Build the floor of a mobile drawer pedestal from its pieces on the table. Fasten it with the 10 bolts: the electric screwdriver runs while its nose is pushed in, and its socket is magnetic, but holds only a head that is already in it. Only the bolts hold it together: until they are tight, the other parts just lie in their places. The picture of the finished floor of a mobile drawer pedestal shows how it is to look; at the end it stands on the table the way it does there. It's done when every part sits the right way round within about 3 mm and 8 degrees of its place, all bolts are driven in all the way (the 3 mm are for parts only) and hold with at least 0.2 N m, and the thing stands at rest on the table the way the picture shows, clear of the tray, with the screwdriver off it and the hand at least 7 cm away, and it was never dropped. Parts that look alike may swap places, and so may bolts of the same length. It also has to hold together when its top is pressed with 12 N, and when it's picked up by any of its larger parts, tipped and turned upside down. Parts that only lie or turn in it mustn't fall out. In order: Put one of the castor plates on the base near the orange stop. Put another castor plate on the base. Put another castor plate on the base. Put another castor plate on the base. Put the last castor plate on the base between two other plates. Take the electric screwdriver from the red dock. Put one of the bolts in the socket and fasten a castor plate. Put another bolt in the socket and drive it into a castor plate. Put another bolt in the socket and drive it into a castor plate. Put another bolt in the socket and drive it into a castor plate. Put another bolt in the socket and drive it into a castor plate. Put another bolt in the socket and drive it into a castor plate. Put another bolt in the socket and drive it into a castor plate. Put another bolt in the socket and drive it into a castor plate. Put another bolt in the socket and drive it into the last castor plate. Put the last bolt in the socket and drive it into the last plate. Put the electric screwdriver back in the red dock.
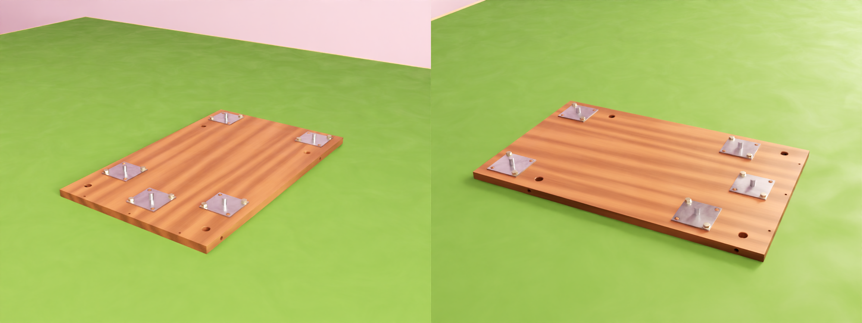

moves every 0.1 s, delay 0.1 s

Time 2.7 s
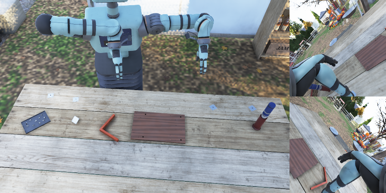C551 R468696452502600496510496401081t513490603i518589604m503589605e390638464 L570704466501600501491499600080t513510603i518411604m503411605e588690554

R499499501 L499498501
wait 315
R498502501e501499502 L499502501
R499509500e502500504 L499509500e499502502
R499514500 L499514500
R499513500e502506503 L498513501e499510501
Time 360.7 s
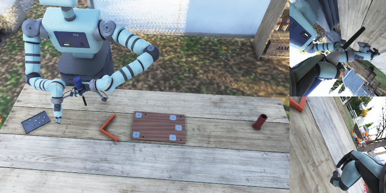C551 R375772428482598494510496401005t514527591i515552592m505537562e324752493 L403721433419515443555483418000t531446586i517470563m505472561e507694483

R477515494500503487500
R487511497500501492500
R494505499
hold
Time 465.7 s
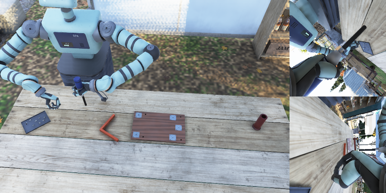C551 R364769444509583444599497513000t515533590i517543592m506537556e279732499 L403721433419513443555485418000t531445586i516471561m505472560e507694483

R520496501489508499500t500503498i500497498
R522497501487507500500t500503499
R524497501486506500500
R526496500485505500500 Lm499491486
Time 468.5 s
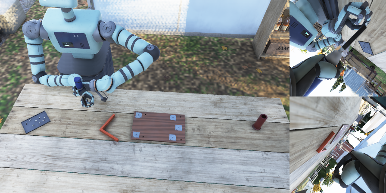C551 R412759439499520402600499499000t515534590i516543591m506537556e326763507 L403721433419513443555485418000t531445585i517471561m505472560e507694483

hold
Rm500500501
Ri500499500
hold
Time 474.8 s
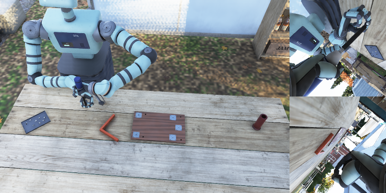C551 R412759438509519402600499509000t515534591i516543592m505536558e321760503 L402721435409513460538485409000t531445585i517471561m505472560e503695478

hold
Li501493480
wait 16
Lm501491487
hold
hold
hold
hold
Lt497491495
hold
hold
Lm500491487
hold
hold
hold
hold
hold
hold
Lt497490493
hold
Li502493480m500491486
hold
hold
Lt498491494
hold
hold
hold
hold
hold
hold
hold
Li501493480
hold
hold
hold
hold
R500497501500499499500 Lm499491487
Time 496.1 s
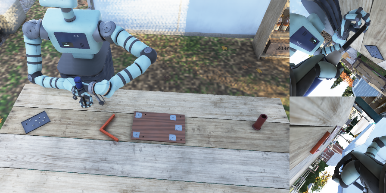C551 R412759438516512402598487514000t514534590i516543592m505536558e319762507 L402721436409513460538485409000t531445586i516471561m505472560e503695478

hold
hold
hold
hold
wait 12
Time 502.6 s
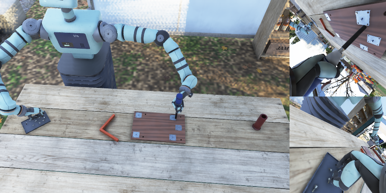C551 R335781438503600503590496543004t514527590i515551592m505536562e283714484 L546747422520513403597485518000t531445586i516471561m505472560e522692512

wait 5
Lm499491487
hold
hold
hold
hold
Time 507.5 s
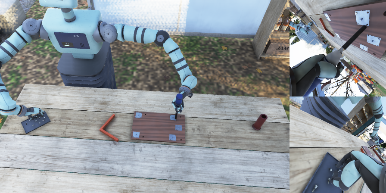C551 R335781438503600503590496543004t514527590i515551592m505536562e283714484 L546748421520513403597485518000t531445586i517471561m505472560e522692512

L498498500
L498499501
L499499502
L499499502
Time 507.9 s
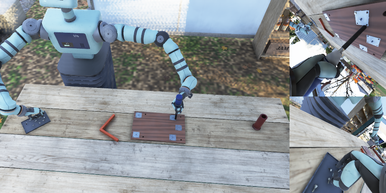C551 R335781438503600503590496543004t514527590i515551592m505536562e283714484 L546749421520513403597485518000t531445586i517471561m505472560e522693512

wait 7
Li501492481
hold
hold
L499498501
L498500501
L498501501
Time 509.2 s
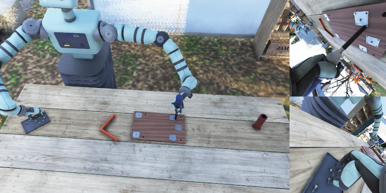C551 R335781438503600503590496543004t514527590i515551592m505536562e283714484 L546749421520513403597485518000t531445586i516471561m505472560e522693512

L499501501
L500501501
L500502501
L500502501
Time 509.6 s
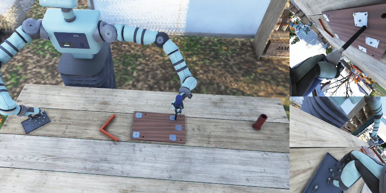C551 R335781438503600503590496543004t514527590i515551592m505536562e283714484 L546750421520513403597485518000t531445586i516471561m505472560e522694511

L500502501
L499502501500500500500m500491487
L499502502
hold
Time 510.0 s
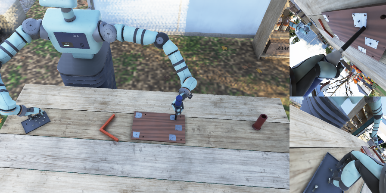C551 R335781438503600503590496543004t514527590i515551592m505536562e283714484 L546751421520514403597485518000t531445586i516471561m504472560e522695511

hold
L499501501
hold
L499501501
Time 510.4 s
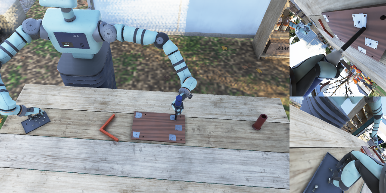C551 R335781438503600503590496543004t514527590i515551592m505536562e283714484 L546751421520514403597485518000t531445586i516471561m504472560e522695511

hold
hold
Li502492482
L499501501
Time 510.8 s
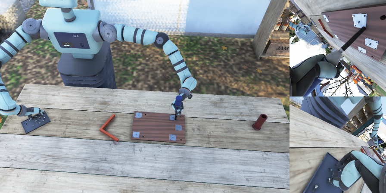C551 R335781438503600503590496543004t514527590i515551592m505536562e283714484 L545751421520514403597485518000t531445586i516471561m504472560e522695511

L499502501
hold
hold
hold
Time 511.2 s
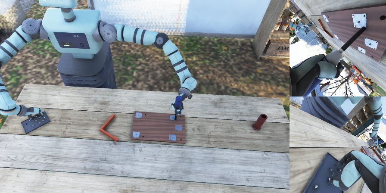C551 R335781438503600503590496543004t514527590i515551592m505536562e283714484 L545752421520514403597485518000t531445586i516471561m504472560e522695511

L499502502
Lm501491487
hold
hold
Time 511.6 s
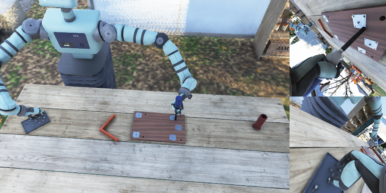C551 R335781438503600503590496543004t514527590i515551592m505536562e283714484 L545752421520514403597485518000t531445586i516471561m504472560e522695511

hold
hold
hold
hold
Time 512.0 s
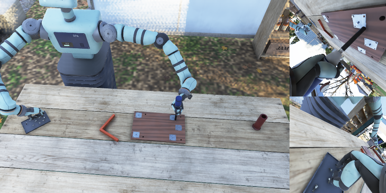C551 R335781438503600503590496543004t514527590i515551592m505536562e283714484 L545752421520514403597485518000t531445586i516471561m505472560e522695511

hold
hold
hold
hold
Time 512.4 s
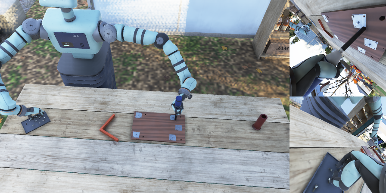C551 R335781438503600503590496543004t514527590i515551592m505536562e283714484 L545752421520514403597485518000t531446586i516471561m505472560e522695511

hold
hold
hold
hold
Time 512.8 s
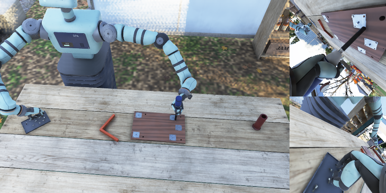C551 R335781438503600503590496543004t514527590i515551592m505536562e283714484 L545752421520514403597485518000t531446586i516471561m505472560e522695511

hold
L498502499502500498500
L495502495505500495500
L490503491509500493500m500491487
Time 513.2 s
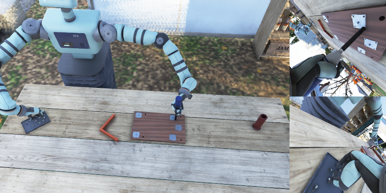C551 R335781438503600503590496543004t514527590i515551592m505536562e283714484 L545752421520515403597483517000t531446586i516471561m505472560e522695511

L488504488512500490500
L487505488513500488500
L488505489514500488500
L491504491512500490500
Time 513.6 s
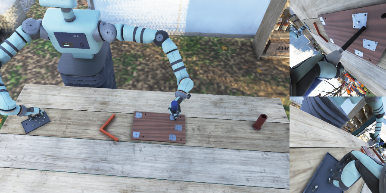C551 R335781438503600503590496543004t514527590i515551592m505536562e283714484 L541754416523528407593467513000t531446586i516471561m505472560e521690509

L494502495507500493500
L498498501502500498500
L503492506497500503500
L507487511492500507500
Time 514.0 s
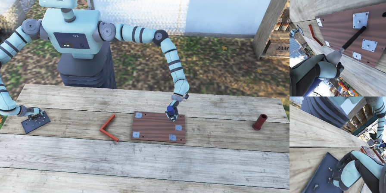C551 R335781437503600503590496543004t514527590i515551592m505536562e283714484 L538756413527536411589456509000t531446586i516471561m505472560e520687508

L511484515488500510500
L512483516486500512500
L512486515485500512500
L510490512488500510500
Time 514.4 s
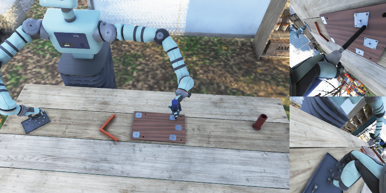C551 R335781438503600503590496543004t514527590i515551592m505536562e283714484 L543750418522523405595475516000t531446586i516471561m505472560e522690512

R499499501 L506493509492500507500
L502495506495500503500
hold
L498497501500500500500
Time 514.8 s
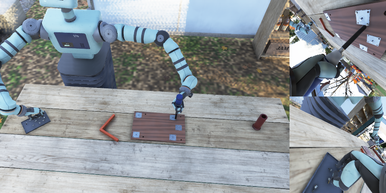C551 R335781438503600503590496543004t514527590i515551592m505536562e283714484 L546748421520514403597485518000t531446586i516471561m505472560e522692512

hold
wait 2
L499497502
hold
hold
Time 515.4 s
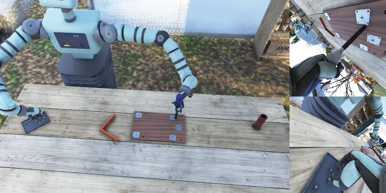C551 R335781438503600503590496543004t514527590i515551592m505536562e283714484 L546748421520513403597485518000t531446586i516471561m505472560e522692512

hold
hold
hold
hold
hold
hold
Lm500491486
hold
hold
hold
hold
hold
hold
hold
hold
hold
hold
hold
hold
hold
hold
Li501492482
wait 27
Li502492482
hold
hold
hold
hold
hold
hold
hold
L495492502
L489485502
L480476502
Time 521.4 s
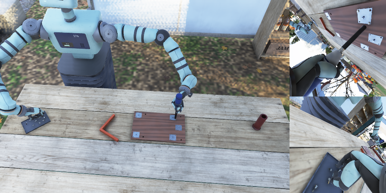C551 R335781438503600503590496543004t514527590i515551592m505536562e283714484 L545746421520514403597485518000t531446586i517471561m505472560e522691513

L473467503500502500500
L466467503500506500500
L460472502501510500500
L457481501501512500500
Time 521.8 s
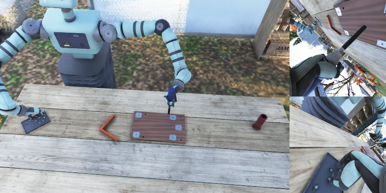C551 R335781438503600503590496543004t514527590i515551592m505536562e283714484 L532734422515513402598485513000t531446586i517471561m505472560e522679519

L456489500500513500500
L454493501500514501500
L451493502501514501500
L450493503501514500500m500491487
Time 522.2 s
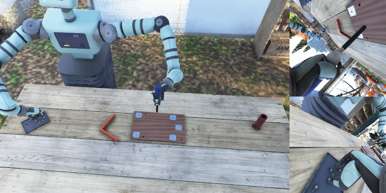C551 R335781438503600503590496543004t514527590i515551592m505536562e283714484 L512730422497513401599485495000t531446586i517471561m505472560e521674520

L450493505500514500500
L450493505500514500500
L450493503500514500500
L449493504501514500500
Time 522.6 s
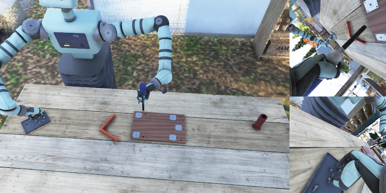C551 R335781438503600503590496543004t514527590i515551592m505536562e283714484 L489728424478513403596485476000t531446586i517471561m505472560e521674520

L449493505501514500500i501492482
L449493505500514500500
R499499502 L449493504500514500500
R498500504500498500500 L449493504501514500500e499512480
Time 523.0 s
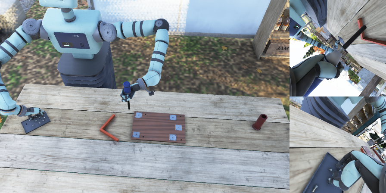C551 R335781438503600503590496543004t514527590i515551592m505536562e283714484 L466726426459513410589485457000t531446586i516471561m505472560e521677517

R497502505500496500500 L450492505501514500500
R497503505500495500500 L452492506500514500500
R498505505500495500500 L453494507500514500500
R499503503500497500500 L451493506501514499500
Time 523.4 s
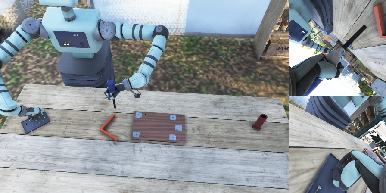C551 R334783439502600504588496548004t514527590i515551592m505536562e284714485 L444724428441513420578485440000t531446586i516471561m505472560e520682509

R499503502 L449493506501513499500
R498503502 L450492506500513500500e486510467
R499503502 L453492506500513500500
R500502501 L454492505501511500500
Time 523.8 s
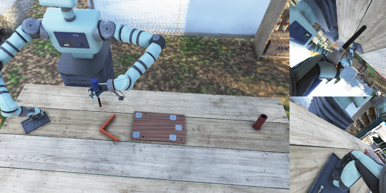C551 R334785440502600504587496549004t514527590i515551592m505536562e284716484 L422722431426513434564485425000t531446586i516471561m505472560e515687496

R500501500 L456492504501509500500
R500502501 L465495505500506499500
L476497504
L488498503
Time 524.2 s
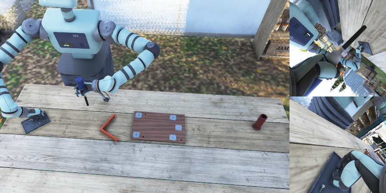C551 R334786439503600504587496550004t514527590i515551591m505536562e285717484 L405720432419513443555485418000t531446586i516471561m505472560e508690484

R499500502i500501501
hold
L500498501
L499498501
Rt500504500i500497501
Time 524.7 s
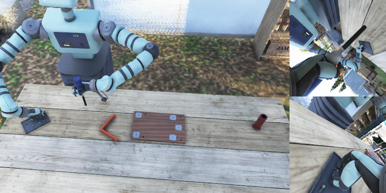C551 R334786439502600504587496549004t514527590i515551591m505536562e285717484 L403720433419513443555485418000t531446586i516471561m505472560e507691482

Rt500505500i500496501
hold
Rt500503500i500496500
Rt500503500i500496500
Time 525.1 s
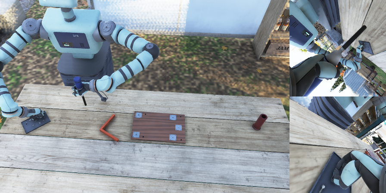C551 R334786440502600504587496549000t514531590i515548591m505536562e285717484 L403720433419513443555485418000t531446586i516471561m505472560e506691482

Ri500496500
Rt500503500i500496500
Rt501500500i500499500
Rt501500499m500500499 Li502492482
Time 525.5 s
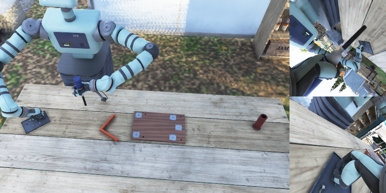C551 R334786439502600504587496549000t514533591i516545591m505536562e285717484 L403720433419513443555485418000t531446586i516471561m505472560e506691482

R499500501m500500498
Rt500501499
Ri500499500m500500498
hold
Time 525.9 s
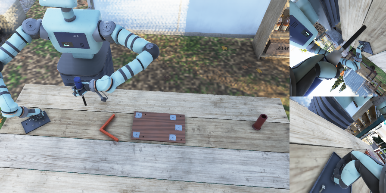C551 R334786439502600504587496549000t515533590i516544591m505536560e285717484 L403720433419513443555485418000t531446586i517471561m505472560e506691482

hold
Rm500500499
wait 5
Lm501491486
hold
hold
hold
Lm500491486
hold
hold
hold
Ri500499499 Li501492482
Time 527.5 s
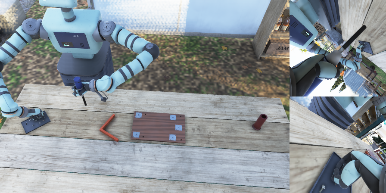C551 R334786439502600504587496549000t515533590i516544591m506537559e285717484 L403720433419513443555485418000t531446586i517471561m505472560e506691482

hold
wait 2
Lm500491486
hold
hold
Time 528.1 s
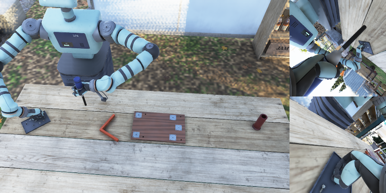C551 R334786439502600504587496549000t515533590i516545591m506537559e285717484 L403720433419513443555485418000t531446586i516471561m505472560e506691482

hold
Ri500498499
R500498501499500499500t499502500m500500499
Ri500497499
R500496502497500498500m500500498
R499494502494500497500
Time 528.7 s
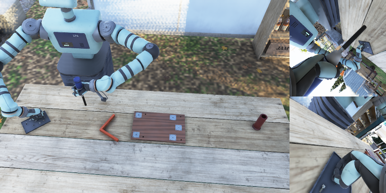C551 R334786439503600502587496550000t514533590i516544591m506537558e284717485 L403720432419513443555485418000t531446586i516471561m505472560e506691482

R499493502492499496500t500502499
R500493503491500494500
R500493503488500492500 Lm499491486
R499493502486500491500
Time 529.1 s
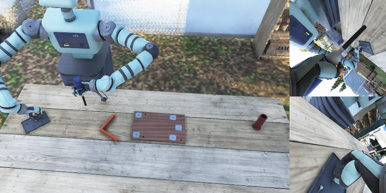C551 R334784439511599489586496550000t514533590i516544591m506537557e279717489 L403720433419513443555485418000t531446586i516471561m505472560e507691482

R499493502486500491500
R499493503485500491500e486504519
R500493503485500491500
R502492503485500491500 Lm500491487
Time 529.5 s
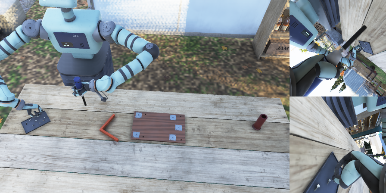C551 R335781439524592467586496551000t514533590i516544591m506537557e272718499 L403720433419513443555485418000t531446586i516471561m504472560e507691482

R504490503486502492500
R506489502488503493500 Lm501491487
R510489502490504494500
R513489502493506496500
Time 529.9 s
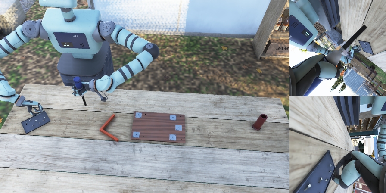C551 R337777439532580449587497549000t514533590i516544591m506537557e268721507 L403720433419513443555485418000t531446586i516471561m504472560e507691482

R515489502495507498500
R517489502497508499500
R518490502499508499500
R518492502500508499500
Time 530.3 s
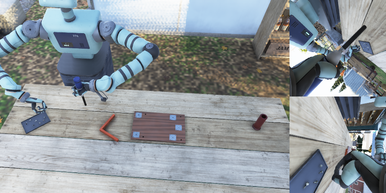C551 R344773439527576441592497539000t514534590i516544591m506537557e267720508 L403720433419513443555485418000t531446586i516471561m505472560e506691482

R518494502500507499500t501501500i501497498
R517495502500507500500
R516495502499507500500
R517495502498506500500
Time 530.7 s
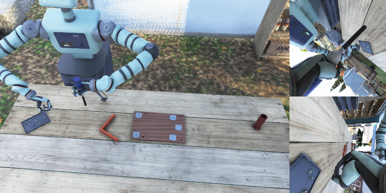C551 R352771439521576438596497528000t515533590i516544591m506537557e268719505 L403720433419513443555485418000t531446586i516471561m505472560e506691482

R518496502498506500500
R518496502497507499500 Li502492482
R519496502495508499500
R521496502494508499500
